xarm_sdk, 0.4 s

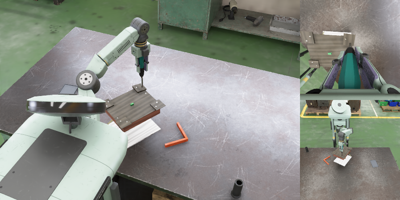R 810 42 337, -1 0 -100, 88 -47 -1, 27. Base. Camera -470 -560 1448, 67 29 -69, 39 -92 -1
arm.set_servo_cartesian([810.0, 41.8, 337.4, -179.6, 0.5, 61.9])
arm.set_gripper_position(189)
base.move(0.0, 0.0, 0.0)

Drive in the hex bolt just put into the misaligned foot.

arm.set_servo_cartesian([809.7, 41.8, 345.7, -179.6, 0.4, 61.8])
arm.set_gripper_position(2)
